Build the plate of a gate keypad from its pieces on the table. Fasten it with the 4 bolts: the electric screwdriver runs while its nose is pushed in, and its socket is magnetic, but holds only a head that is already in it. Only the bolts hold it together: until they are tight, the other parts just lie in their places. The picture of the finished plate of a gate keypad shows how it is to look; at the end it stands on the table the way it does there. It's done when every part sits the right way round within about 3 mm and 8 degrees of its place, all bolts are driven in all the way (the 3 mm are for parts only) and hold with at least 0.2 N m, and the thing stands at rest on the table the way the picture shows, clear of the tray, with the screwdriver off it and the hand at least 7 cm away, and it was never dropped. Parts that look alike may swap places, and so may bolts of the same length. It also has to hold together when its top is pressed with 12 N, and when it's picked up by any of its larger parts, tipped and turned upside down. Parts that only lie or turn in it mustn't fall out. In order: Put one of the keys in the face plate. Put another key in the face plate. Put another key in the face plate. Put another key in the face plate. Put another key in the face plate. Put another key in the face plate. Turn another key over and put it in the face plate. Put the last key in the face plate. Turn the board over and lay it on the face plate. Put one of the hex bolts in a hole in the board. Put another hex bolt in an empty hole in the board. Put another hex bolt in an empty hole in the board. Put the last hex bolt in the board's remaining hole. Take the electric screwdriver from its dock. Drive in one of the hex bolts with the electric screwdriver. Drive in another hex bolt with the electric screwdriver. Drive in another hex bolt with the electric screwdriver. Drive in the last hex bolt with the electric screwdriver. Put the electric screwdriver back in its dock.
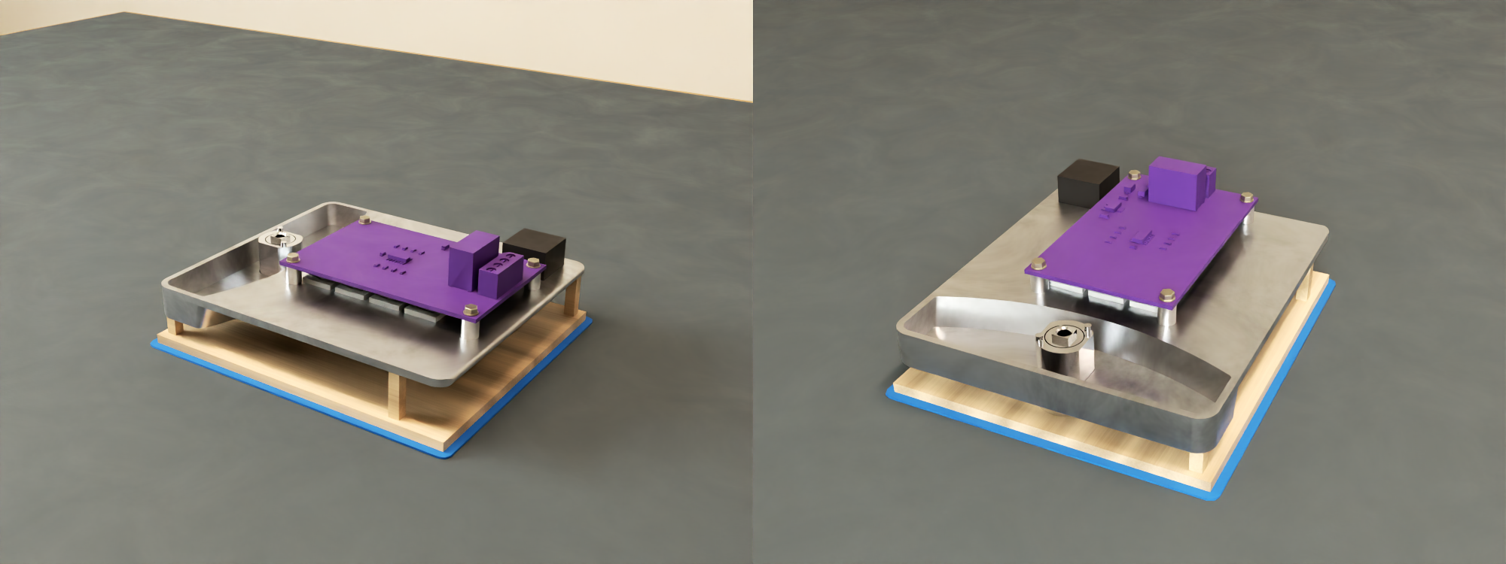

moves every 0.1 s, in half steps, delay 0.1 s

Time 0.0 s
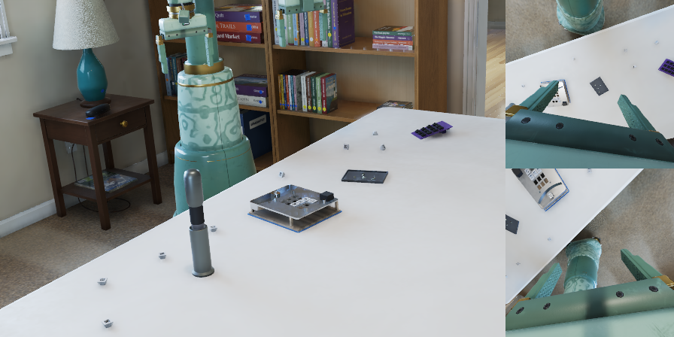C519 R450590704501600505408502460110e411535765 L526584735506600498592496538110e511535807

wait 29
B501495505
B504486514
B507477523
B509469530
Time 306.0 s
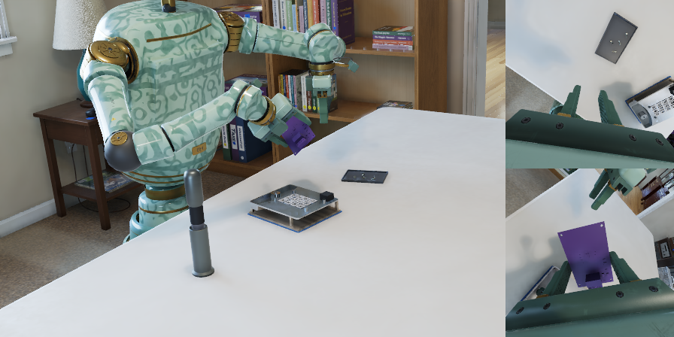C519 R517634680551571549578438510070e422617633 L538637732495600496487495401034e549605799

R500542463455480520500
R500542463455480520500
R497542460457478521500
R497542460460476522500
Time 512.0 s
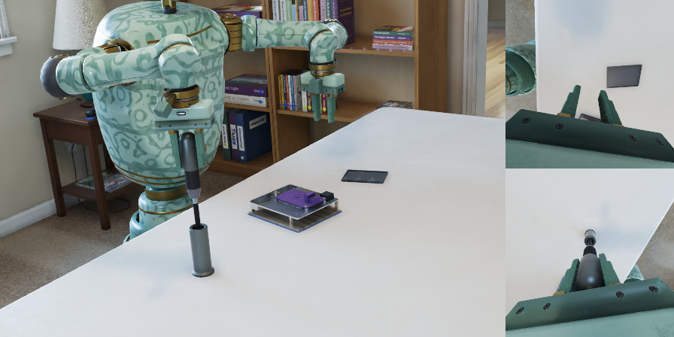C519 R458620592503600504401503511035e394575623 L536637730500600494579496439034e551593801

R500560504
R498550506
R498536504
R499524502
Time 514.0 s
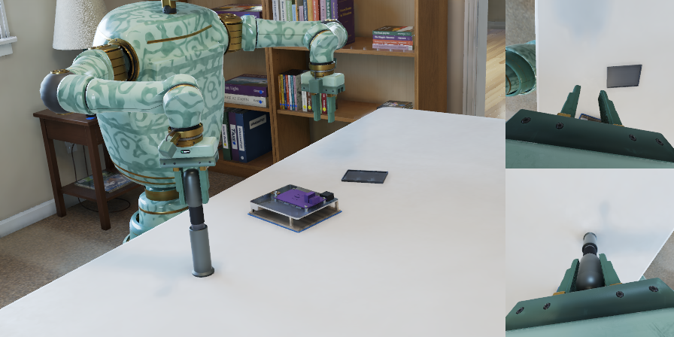C519 R458636592503600504401503511035e393582622 L536637731500600494579496439034e551593801

hold
hold
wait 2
R500498500498500499514
R500498500498500499513
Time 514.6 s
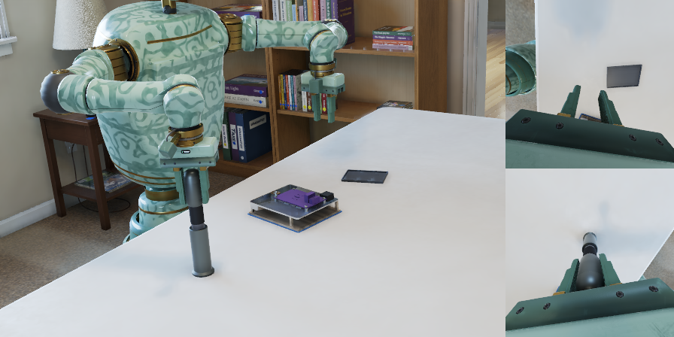C519 R458636592503600504401503511035e394582622 L536637730500600494579496439034e551593801

hold
hold
R499500502500500500504
R499490502
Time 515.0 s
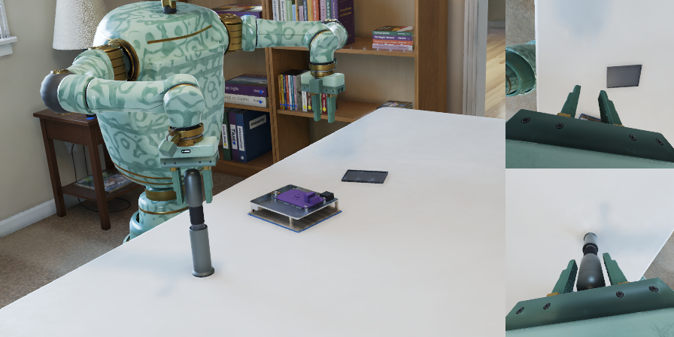C519 R458636592503600504401503511052e394582622 L536637731500600494579496439034e551593801

R499472502
R502446501
R502426501
R502422501
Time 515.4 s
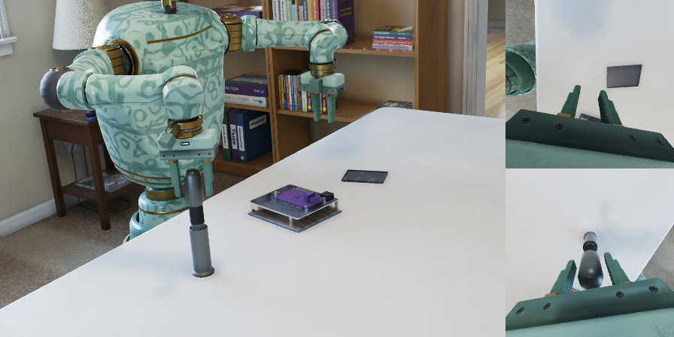C519 R459628592503600504401503511052e394578622 L536637730500600494579496439034e551593801

R500428500
R498444499
R497464501
R497480501
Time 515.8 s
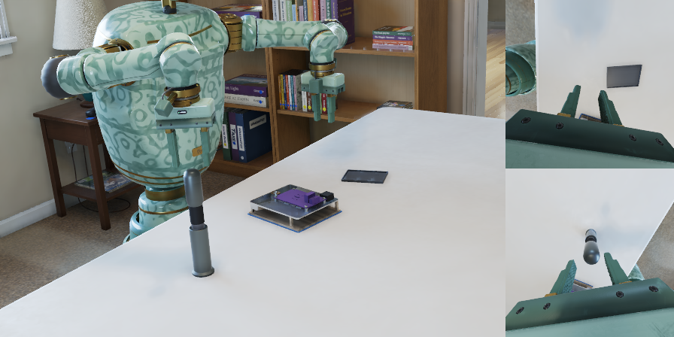C519 R459614592503600503401503511052e395573623 L537637731500600494579496439034e551593801

R497488501
hold
hold
hold
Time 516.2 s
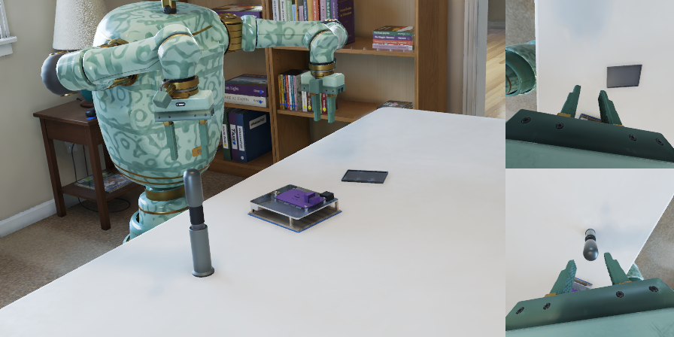C519 R458612592503600504401503511052e395572623 L536637731500600494579496439034e551593801

hold
hold
hold
hold
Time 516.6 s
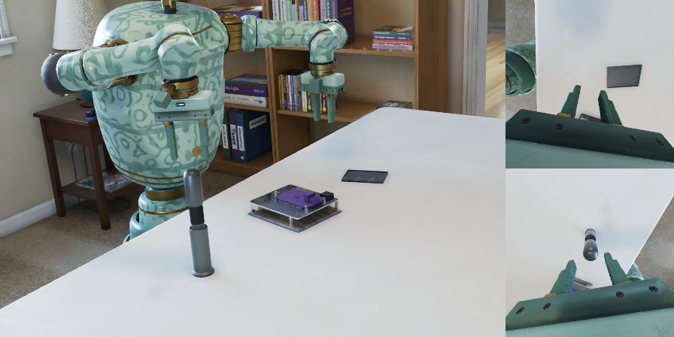C519 R458612592503600504401503511052e395572623 L536637731500600494579496439034e551593801

hold
hold
hold
hold
